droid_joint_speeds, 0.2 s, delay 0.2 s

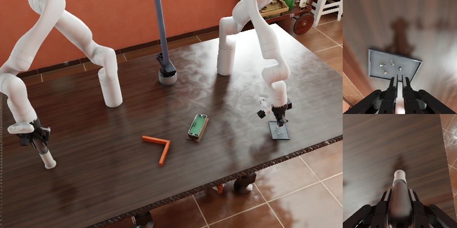R joints -47 31 5 96 -3 54 34, 358 -691 153, 0 0 -100, -34 -94 0, 35. L joints 12 44 8 97 15 40 80, 562 347 46, 4 26 -97, -99 15 0, 8. Camera 1359 -447 1132, -68 23 -70, 36 93 -4

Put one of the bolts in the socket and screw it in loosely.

[0.00, 0.00, 0.00, 0.00, 0.00, 0.00, 0.00, 0.70, 0.00, 0.04, 0.00, 0.00, 0.01, -0.04, -0.01, 0.89]
